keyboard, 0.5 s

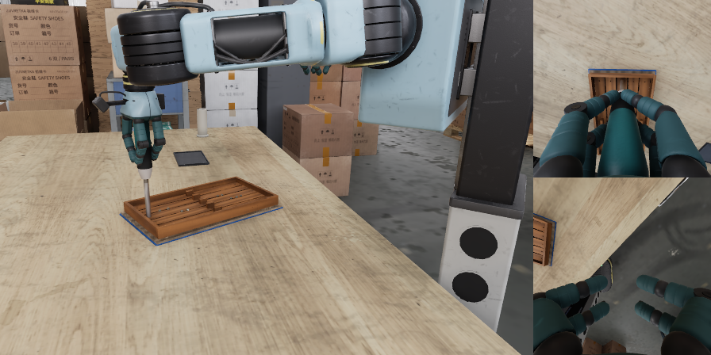R 144 133 1295, 0 100 0, 50 0 87, 30, tips 19 -23 109, 19 23 109, -19 23 109, -19 -23 109. L -246 253 872, 0 100 0, -63 0 78, 1, tips 21 6 129, 19 -11 131, -19 -3 129, -19 8 131. Base. Camera 411, 1 32 95, 100 -2 0

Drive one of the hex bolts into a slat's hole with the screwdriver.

L> x1 thumb 0 -1 0 index 0 1 -1 ring 0 -1 0
